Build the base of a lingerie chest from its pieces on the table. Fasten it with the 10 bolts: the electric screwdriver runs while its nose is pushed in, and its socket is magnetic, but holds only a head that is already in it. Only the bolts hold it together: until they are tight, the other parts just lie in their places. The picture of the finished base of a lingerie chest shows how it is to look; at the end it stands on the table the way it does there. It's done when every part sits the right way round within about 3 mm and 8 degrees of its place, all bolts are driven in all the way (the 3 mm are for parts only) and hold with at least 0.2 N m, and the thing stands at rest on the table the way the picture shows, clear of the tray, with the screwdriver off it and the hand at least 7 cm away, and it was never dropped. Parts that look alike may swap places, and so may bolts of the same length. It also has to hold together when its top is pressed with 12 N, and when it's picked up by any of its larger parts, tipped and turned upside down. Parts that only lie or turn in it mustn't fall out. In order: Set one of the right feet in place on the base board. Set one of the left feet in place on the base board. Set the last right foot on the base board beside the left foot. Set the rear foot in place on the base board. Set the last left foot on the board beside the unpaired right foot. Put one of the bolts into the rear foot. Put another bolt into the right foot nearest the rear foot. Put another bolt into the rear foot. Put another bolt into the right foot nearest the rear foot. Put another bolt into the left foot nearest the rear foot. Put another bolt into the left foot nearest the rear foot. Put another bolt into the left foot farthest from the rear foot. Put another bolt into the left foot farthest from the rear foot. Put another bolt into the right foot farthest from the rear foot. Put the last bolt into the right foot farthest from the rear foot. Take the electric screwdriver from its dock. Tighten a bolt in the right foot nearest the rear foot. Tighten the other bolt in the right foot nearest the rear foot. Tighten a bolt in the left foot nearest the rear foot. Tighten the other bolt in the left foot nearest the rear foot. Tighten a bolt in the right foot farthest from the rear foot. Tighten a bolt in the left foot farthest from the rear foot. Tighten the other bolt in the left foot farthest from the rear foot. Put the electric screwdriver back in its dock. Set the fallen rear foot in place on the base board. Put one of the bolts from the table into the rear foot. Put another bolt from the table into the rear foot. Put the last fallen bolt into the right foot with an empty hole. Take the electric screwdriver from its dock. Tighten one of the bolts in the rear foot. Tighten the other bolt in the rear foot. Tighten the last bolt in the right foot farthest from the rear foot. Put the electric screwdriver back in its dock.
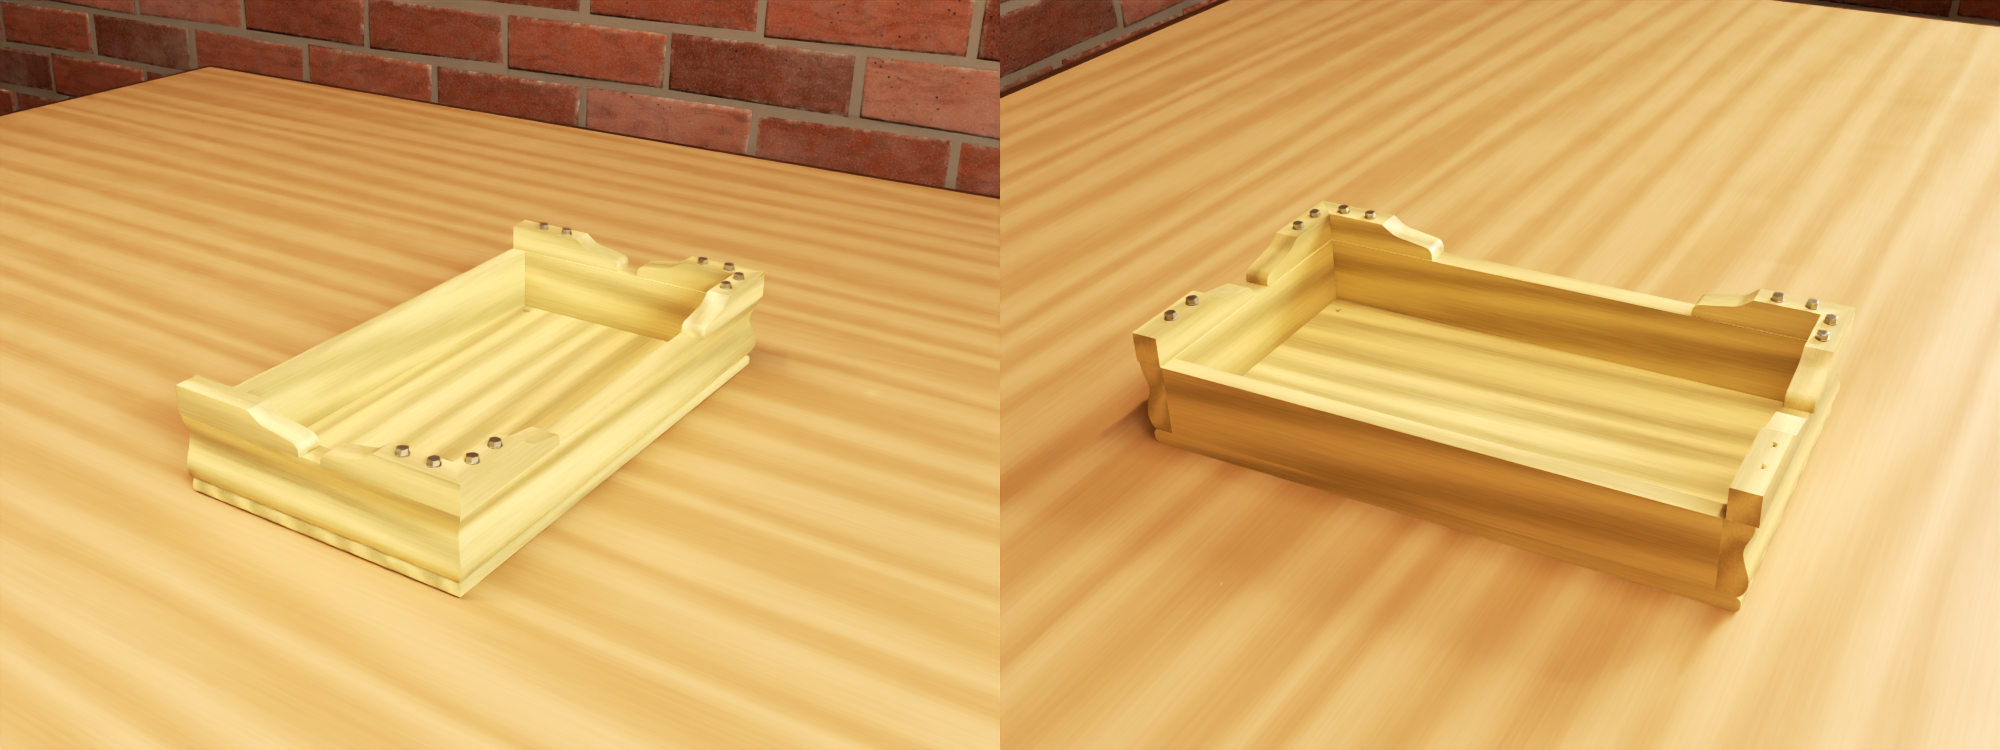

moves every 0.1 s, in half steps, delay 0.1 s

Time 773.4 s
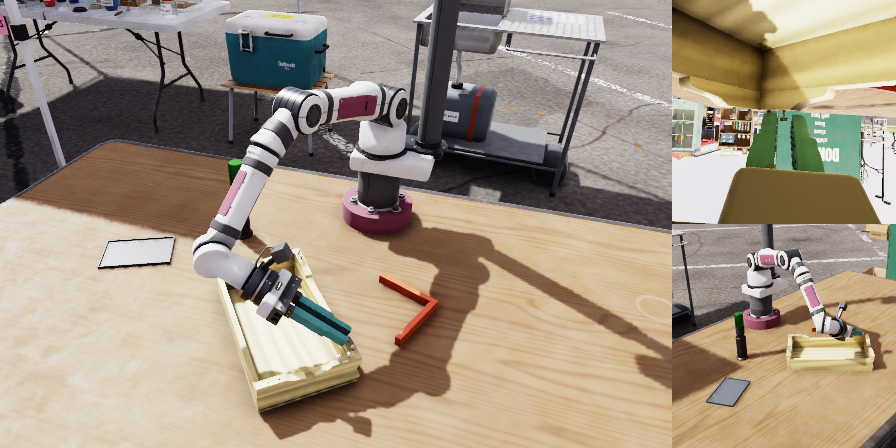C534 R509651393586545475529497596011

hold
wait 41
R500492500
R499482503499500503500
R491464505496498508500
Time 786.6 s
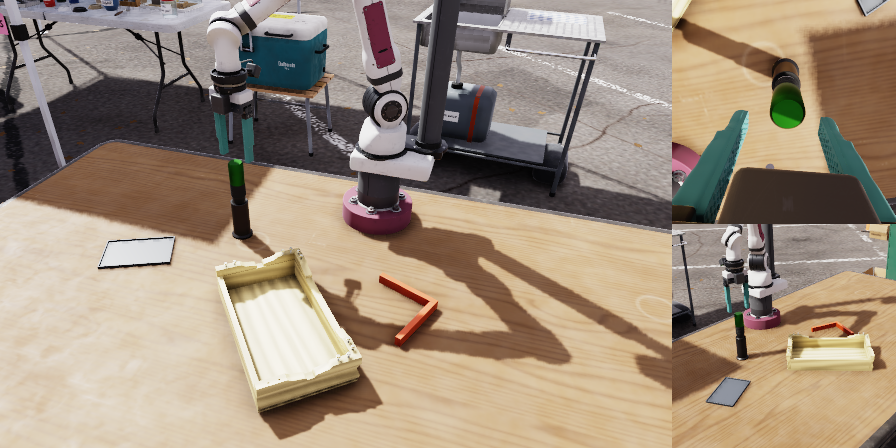C534 R451620490500600500415500553058

R496556500
R498556501
R500556500
R500552500
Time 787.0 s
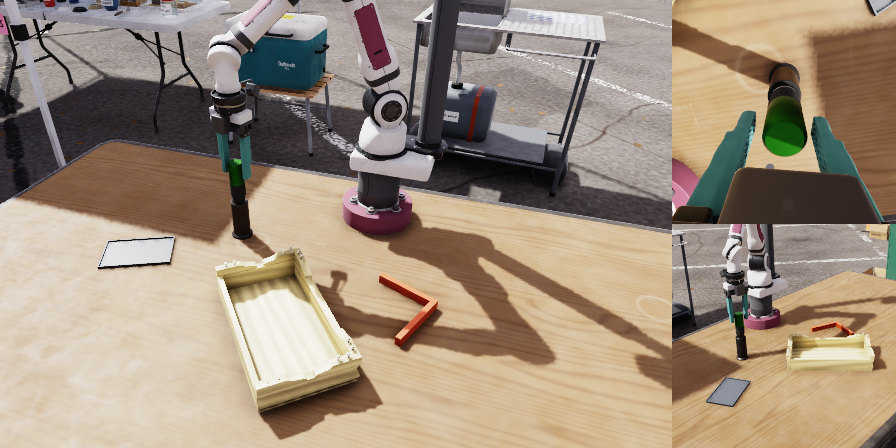C534 R450631490501600500415500553046

R500542500
R500530500
R500520500
R500512500
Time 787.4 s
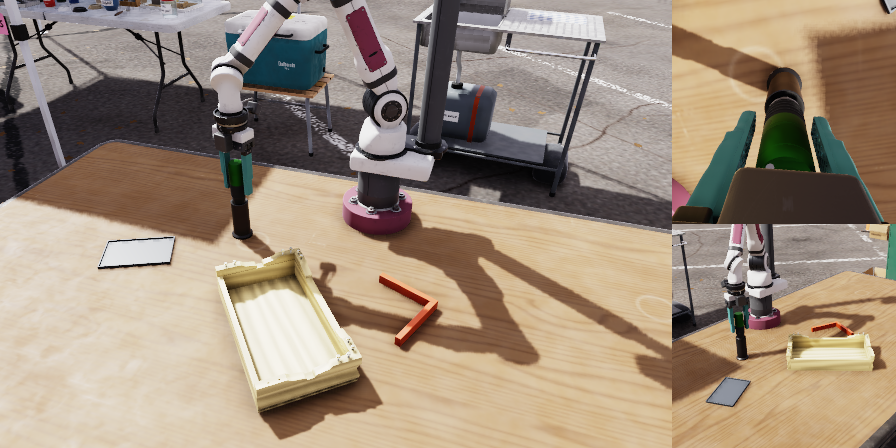C534 R450640490500600500415500553046

hold
hold
R500500500500500500460
R500500500500500500460
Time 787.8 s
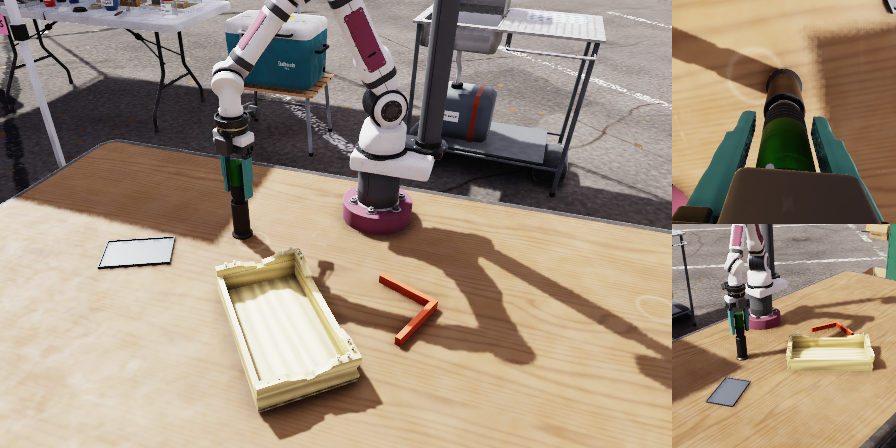C534 R450641490500600500415500553046

R500500500500500500460
R500500500500500500465
hold
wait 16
R500494500
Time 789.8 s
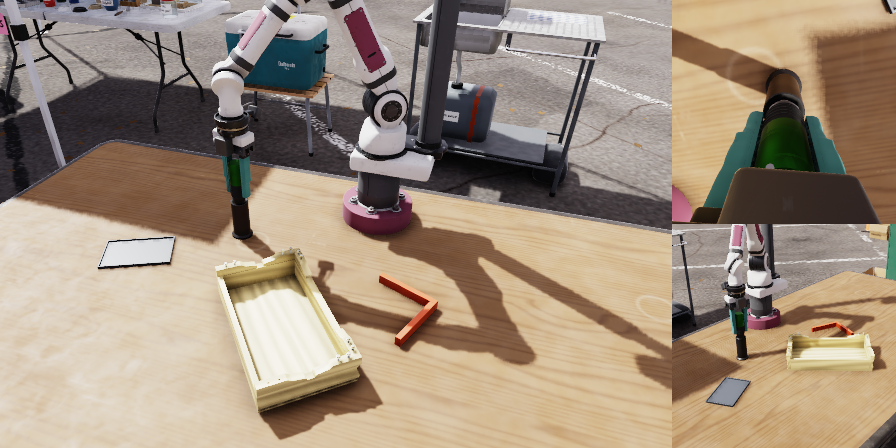C534 R450641490500600500415500553033

R500484500
R500472500
R499460498
R499452498
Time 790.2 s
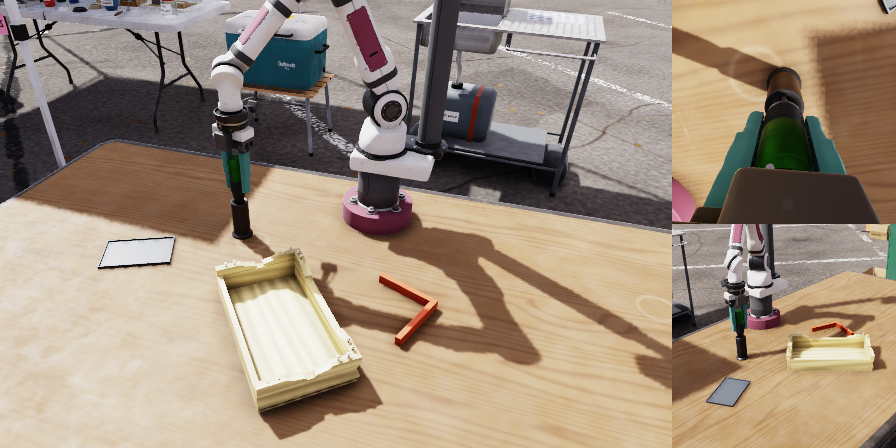C534 R451638490500600500415500553033

R500446500
R498446501
R498446501
R500446496500500500500
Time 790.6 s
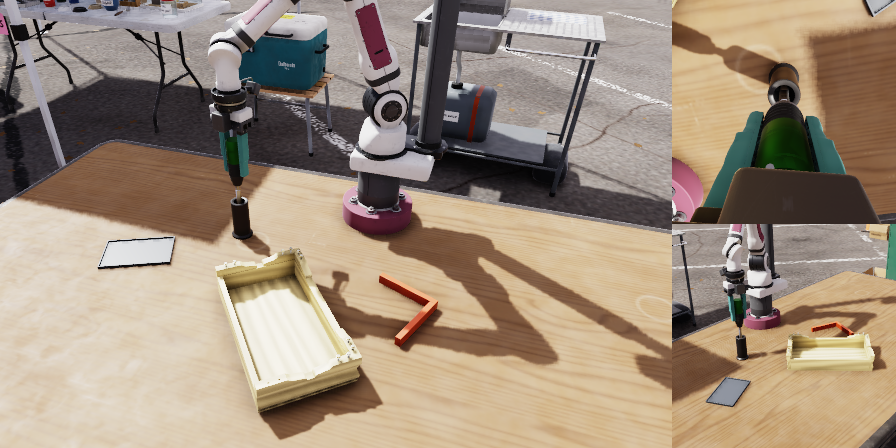C534 R450627490500600500415500553033

R504446488
R512450474
R519454459
R530462437
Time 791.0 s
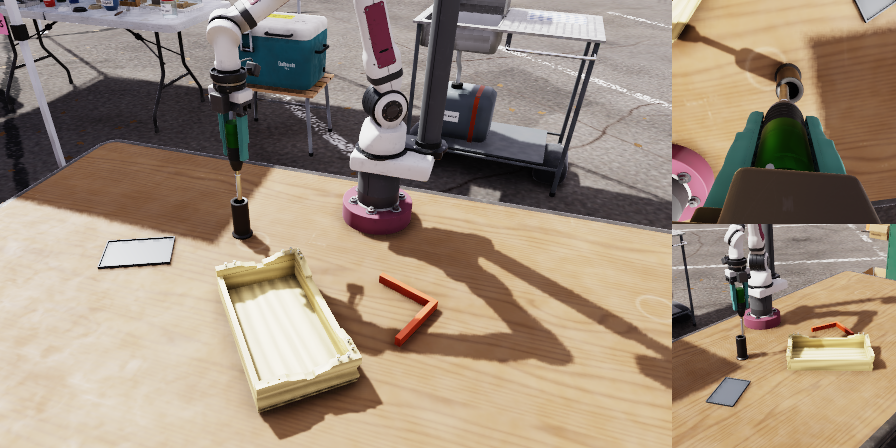C534 R452616486500600500415500553033

R542472418
R552486410
R558498410
R565512416
